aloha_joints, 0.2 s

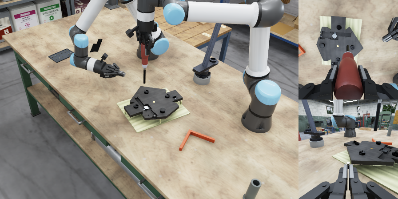R joints -20 30 112 59 50 4, 420 -245 100, -50 86 -9, 86 50 0, 2. L joints 40 12 76 88 91 32, 420 -55 346, 0 1 -100, -15 -99 -1, 36. Camera 1241 849 1063, -53 -55 -64, -74 67 4
[0.699, 0.217, 1.331, 1.540, 1.581, 0.552, 0.43, -0.349, 0.527, 1.961, 1.025, 0.880, 0.076, 0.02]

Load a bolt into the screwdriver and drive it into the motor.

[0.762, 0.313, 1.211, 1.524, 1.571, 0.545, 0.31, -0.350, 0.527, 1.961, 1.024, 0.880, 0.075, 0.00]
